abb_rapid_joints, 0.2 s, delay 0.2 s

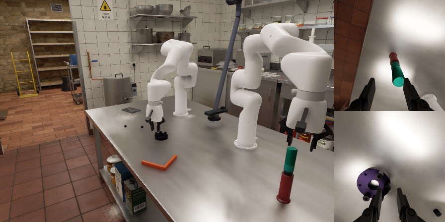R joints 73 19 -38 127 19 39 -15, 441 -54 65, 0 0 -100, 61 -79 0, 31. L joints 2 0 -62 112 1 68 -40, 303 737 254, 0 0 -100, 34 -94 0, 56. Camera 1022 1076 584, -48 -82 -31, -86 51 -2
T_ROB_R: MoveAbsJ [73.0,18.8,-37.5,127.3,18.6,39.3,-15.1], vmax, fine, tool0;
T_ROB_R: g_MoveTo 30.5;
T_ROB_L: MoveAbsJ [2.3,0.4,-61.6,112.4,0.6,67.6,-39.5], vmax, fine, tool0;
T_ROB_L: g_MoveTo 56.4;

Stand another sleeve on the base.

T_ROB_R: MoveAbsJ [71.0,7.1,-43.8,135.1,8.2,40.3,-16.3], vmax, fine, tool0;
